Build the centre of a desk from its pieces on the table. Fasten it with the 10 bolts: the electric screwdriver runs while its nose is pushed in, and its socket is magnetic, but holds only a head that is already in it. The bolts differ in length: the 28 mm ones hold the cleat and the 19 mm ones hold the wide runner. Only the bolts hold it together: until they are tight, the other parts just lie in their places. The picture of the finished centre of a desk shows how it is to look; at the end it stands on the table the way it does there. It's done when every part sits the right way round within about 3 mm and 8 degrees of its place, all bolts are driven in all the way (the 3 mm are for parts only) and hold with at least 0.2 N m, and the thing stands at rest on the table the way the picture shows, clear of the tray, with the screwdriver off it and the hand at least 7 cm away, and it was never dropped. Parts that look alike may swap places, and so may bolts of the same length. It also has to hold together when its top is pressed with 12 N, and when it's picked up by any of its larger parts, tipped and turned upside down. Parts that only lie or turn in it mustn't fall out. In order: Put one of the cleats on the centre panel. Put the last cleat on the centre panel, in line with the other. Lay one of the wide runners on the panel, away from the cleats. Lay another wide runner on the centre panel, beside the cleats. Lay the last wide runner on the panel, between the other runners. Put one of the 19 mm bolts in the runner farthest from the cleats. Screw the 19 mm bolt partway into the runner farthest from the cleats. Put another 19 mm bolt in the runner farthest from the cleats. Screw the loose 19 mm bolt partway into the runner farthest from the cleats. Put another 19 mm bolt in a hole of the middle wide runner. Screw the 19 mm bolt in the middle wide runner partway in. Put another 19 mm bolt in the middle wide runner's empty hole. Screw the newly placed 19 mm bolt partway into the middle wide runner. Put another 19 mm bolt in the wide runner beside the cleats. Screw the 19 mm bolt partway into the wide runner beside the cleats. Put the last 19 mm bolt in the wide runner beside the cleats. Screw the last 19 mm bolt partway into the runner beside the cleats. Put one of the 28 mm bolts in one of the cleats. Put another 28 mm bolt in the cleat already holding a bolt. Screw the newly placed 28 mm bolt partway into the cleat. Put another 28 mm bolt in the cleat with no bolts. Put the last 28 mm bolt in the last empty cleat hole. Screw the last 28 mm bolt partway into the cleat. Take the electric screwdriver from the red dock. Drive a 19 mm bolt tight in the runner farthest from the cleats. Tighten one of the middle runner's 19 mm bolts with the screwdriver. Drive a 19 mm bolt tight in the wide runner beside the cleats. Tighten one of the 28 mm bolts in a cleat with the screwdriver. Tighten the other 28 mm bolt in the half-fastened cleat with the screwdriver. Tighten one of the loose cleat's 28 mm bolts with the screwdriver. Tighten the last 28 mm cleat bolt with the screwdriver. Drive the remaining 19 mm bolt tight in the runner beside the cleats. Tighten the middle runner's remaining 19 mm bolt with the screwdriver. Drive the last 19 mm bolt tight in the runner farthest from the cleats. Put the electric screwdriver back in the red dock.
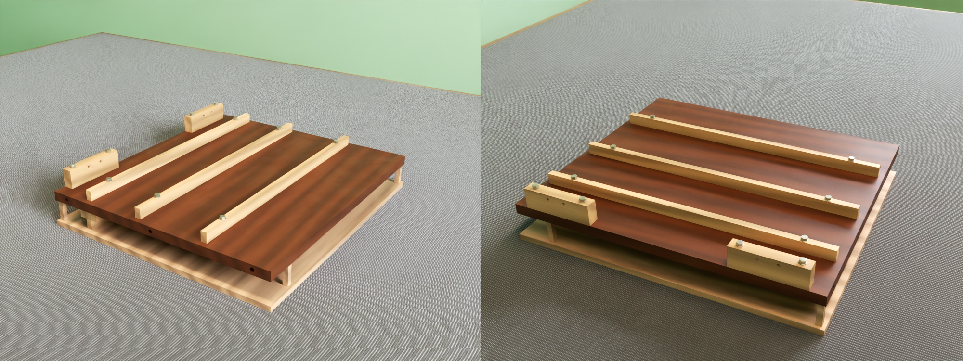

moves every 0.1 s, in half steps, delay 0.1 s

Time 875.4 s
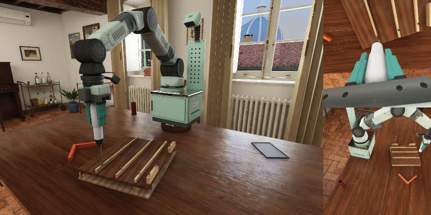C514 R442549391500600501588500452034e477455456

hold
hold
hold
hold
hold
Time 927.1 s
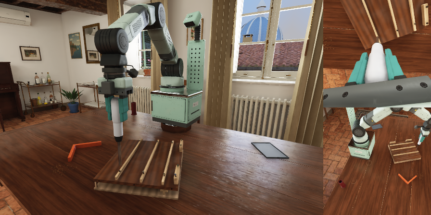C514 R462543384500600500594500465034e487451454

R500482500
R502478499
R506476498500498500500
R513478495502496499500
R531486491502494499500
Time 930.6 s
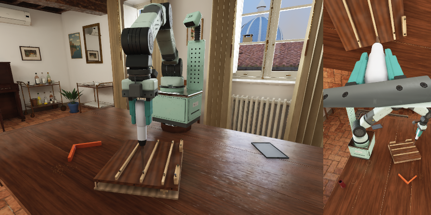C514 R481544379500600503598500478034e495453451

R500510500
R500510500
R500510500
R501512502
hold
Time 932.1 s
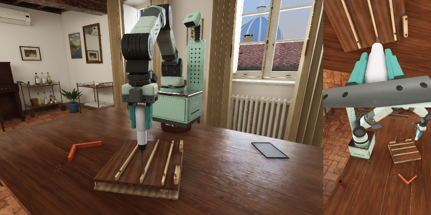C514 R481548378500600503598500478034e495454450

R500510500
hold
hold
hold
hold
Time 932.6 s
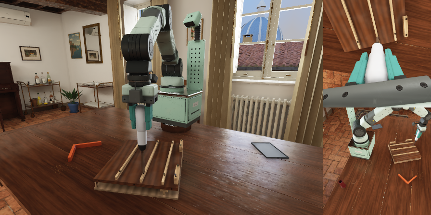C514 R481548378500600503598500478034e495454449

R501508502
hold
hold
R500510500
hold
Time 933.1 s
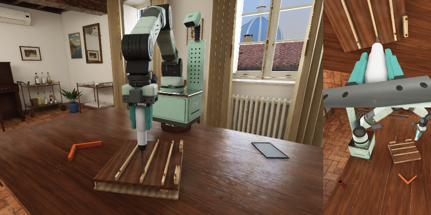C514 R481548378500600503598500478034e495454450

R501508502
R501508502
hold
hold
hold
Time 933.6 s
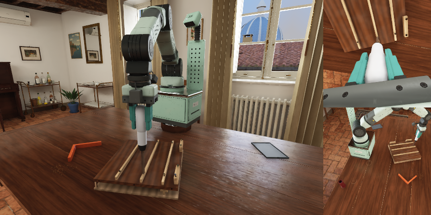C514 R481548378500600503598500478034e495454449

hold
R501510502
hold
hold
hold
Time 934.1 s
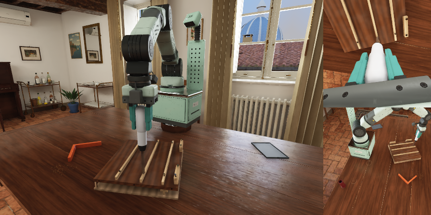C514 R481548378500600502598500478034e495455449

hold
hold
hold
R500510500
hold
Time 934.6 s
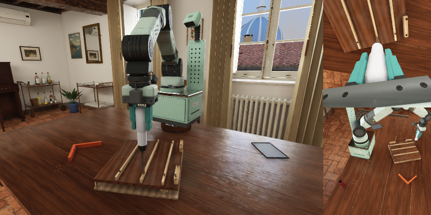C514 R481548378500600502598500478034e495455449

hold
R501508502
hold
hold
hold
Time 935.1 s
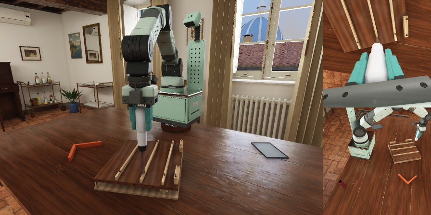C514 R481549378500600503598500478034e495455449

hold
hold
R501510502
hold
hold
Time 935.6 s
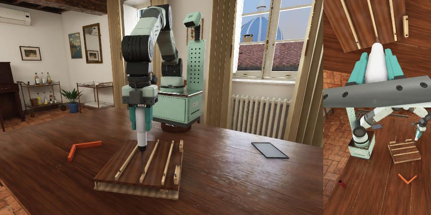C514 R481549378500600503598500478034e495455449

hold
hold
hold
hold
hold
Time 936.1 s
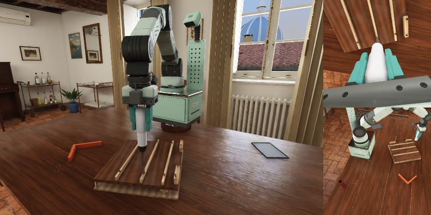C514 R481549378500600502598500478034e495455449

R500510500
hold
R501508502
hold
hold
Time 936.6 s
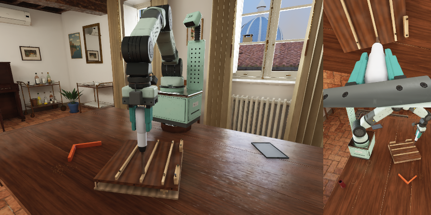C514 R481549378500600503598500478034e495455449

R500510500
hold
R501508502
hold
hold
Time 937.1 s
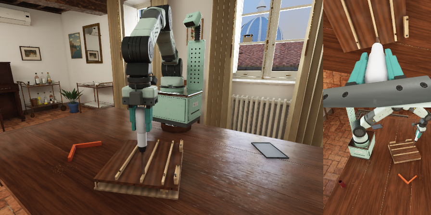C514 R481549378500600503598500479034e495455449

hold
hold
R501510502
hold
hold
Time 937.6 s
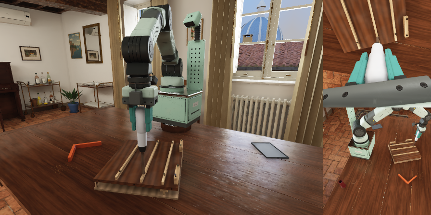C514 R481549378500600503598500478034e495455449

hold
hold
hold
hold
hold
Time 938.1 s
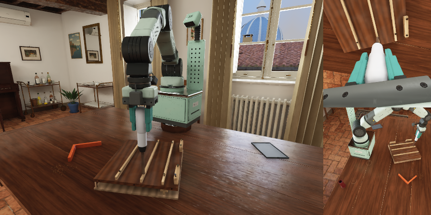C514 R481549378500600502598500478034e495455449

hold
hold
hold
hold
hold
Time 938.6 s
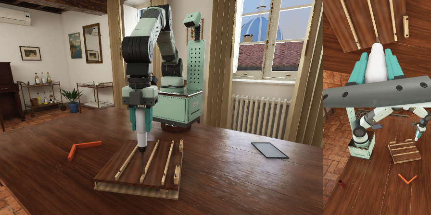C514 R481549378500600502598500478034e495455449

hold
hold
hold
hold
hold
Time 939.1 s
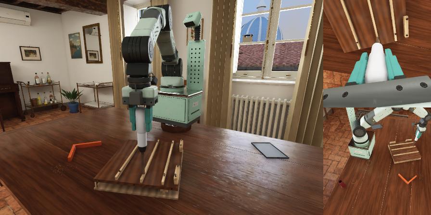C514 R481549378500600502598500478034e495455449

hold
hold
hold
hold
hold
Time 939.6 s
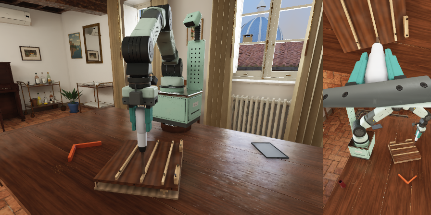C514 R481549378500600502598500478034e495455449

hold
hold
hold
hold
hold
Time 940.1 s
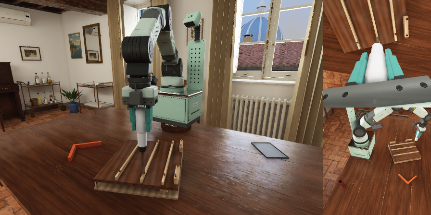C514 R481549378500600502598500478034e495455449

hold
hold
hold
hold
hold
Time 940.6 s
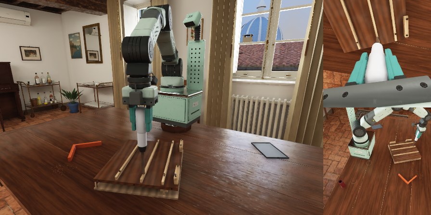C514 R481549378500600502598500478034e495455449

hold
hold
hold
hold
hold
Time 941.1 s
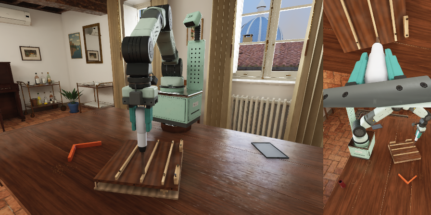C514 R481549378500600502598500478034e495455449

hold
hold
hold
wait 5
R500508500
R500502500
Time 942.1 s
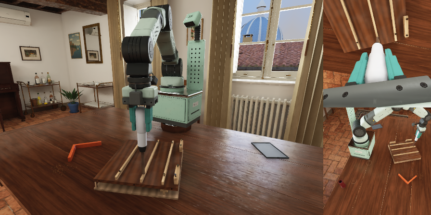C514 R481549378500600502598500478034e495455449

R501498502
R501494502
R501490502
R500488500
R500486500
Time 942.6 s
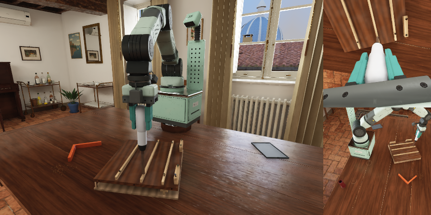C514 R481548379500600502598500478034e495454450

hold
R500496500
R500496500
R500494500
R500492500
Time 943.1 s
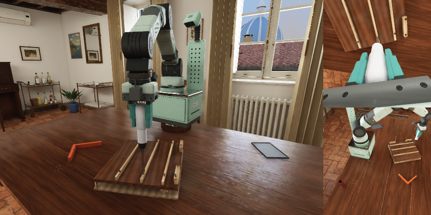C514 R481546379500600503598500478034e495454450

hold
R500494500
R500494500
R500492500
R500492500
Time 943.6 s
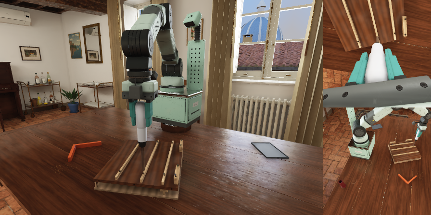C514 R481545379500600503598500478034e495453450

hold
hold
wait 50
R500494500
R502488499
R510482498500498500500
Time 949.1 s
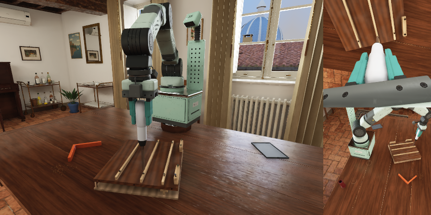C514 R481544379500600503598500478034e495453451

R524480495500494500500
R540480491500492500500
R552486491500490500500
R557496491500488500500
R552504491499490498500
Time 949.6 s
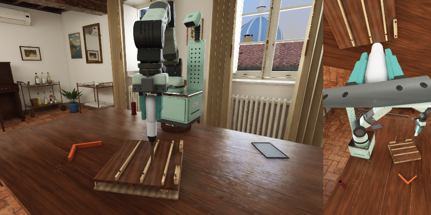C514 R491540377500600503599500485034e499451451

R538510494499492498500
R525510497
R510506498
R502502499
hold
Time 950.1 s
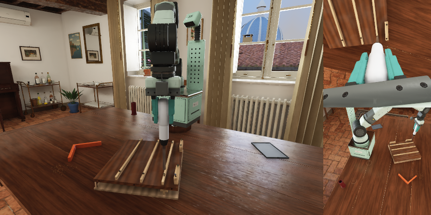C514 R498542375501600502599500490034e502452449

R500500500
hold
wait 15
R500500500
R500504500
R500508500
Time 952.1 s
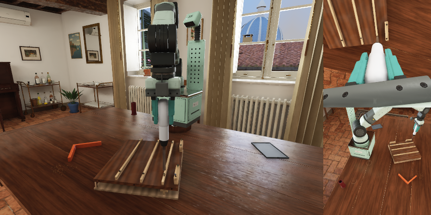C514 R498543375501600502599499489034e502453449

R500510500
R498510501
R498510501
R500510500
R500510500
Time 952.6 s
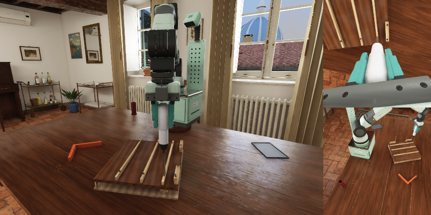C514 R498546376501600502599499489034e502454449

R500510500
R500510500
hold
hold
R500506500
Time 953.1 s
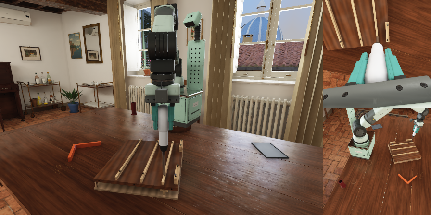C514 R498547375501600503599500489034e502455448

R500508500
hold
hold
R500508500
hold
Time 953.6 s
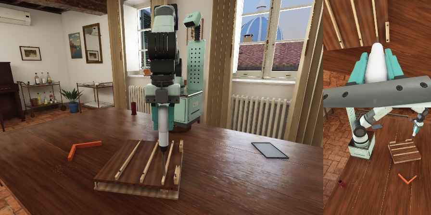C514 R498548375501600503599500490034e502455448

hold
R500508500
hold
hold
R500508500
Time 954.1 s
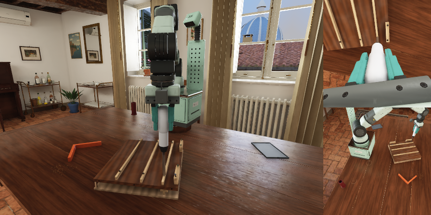C514 R498548375501600503599500490034e502455448

hold
hold
R500508500
hold
hold
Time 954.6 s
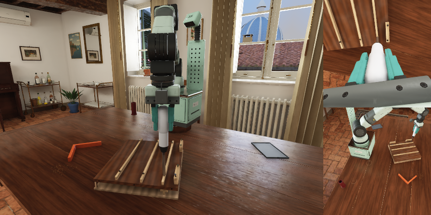C514 R498548375501600503599499490034e502455448

R500508500
hold
hold
R500508500
hold
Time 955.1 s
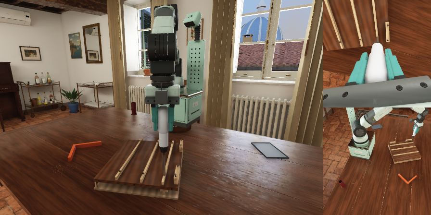C514 R498548375501600503599499490034e502455448

hold
R500508500
hold
hold
R500508500
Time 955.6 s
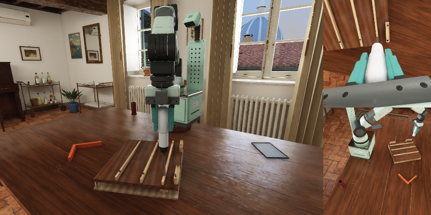C514 R498548375501600503599499490034e502455448

hold
hold
R500508500
hold
hold
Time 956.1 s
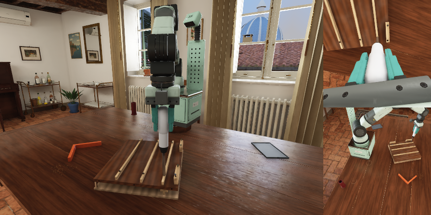C514 R498549375501600503599499490034e502455448

R500508500
hold
hold
R500508500
hold
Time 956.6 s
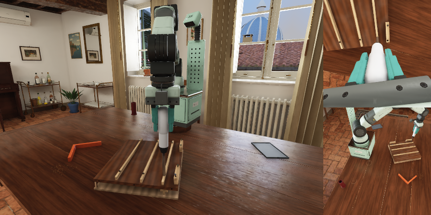C514 R498549375501600503599499490034e502455448

hold
R500508500
hold
hold
R500508500
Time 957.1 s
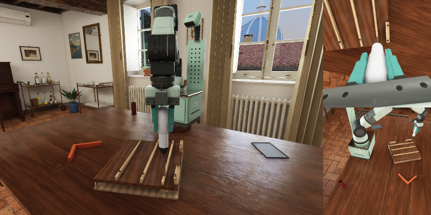C514 R498549375501600503599499490034e502455448

hold
hold
R500508500
hold
hold
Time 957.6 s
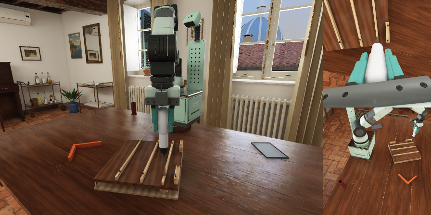C514 R498549375501600503599499490034e502455448

R500508500
hold
hold
R500508500
hold
